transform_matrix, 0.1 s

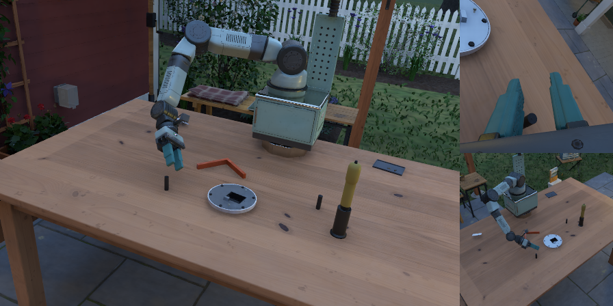R 529 -236 97, 69 59 -43, 69 -35 63, 32. Camera 1514 310 696, -84 -31 -44, -38 92 8
matrix: -0.219 0.691 0.688 0.529 0.731 -0.350 0.585 -0.236 0.646 0.632 -0.429 0.097; gripper: 0.032

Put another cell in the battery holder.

matrix: -0.076 0.688 0.721 0.518 0.532 -0.584 0.613 -0.256 0.843 0.430 -0.322 0.095
